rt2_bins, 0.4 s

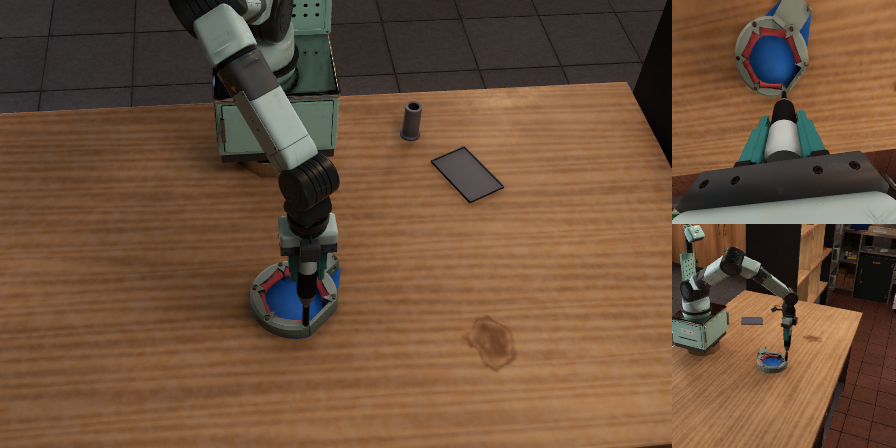R 515 18 195, 1 0 -100, -1 100 0, 36. Camera 1486 -98 1429, -65 11 -75, 12 99 4

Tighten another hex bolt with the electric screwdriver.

0 128 128 126 128 128 128 185
